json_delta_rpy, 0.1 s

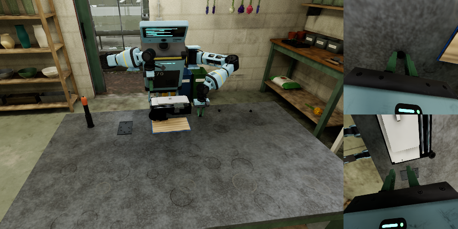R 501 -108 1040, 2 1 -100, 100 4 2, 31. L 446 248 780, 0 0 -100, 2 -100 0, 21. Base. Camera 1695 -89 1593, -84 8 -54, 10 100 0

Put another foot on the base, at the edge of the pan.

{"left": {"grip": 0.14}}
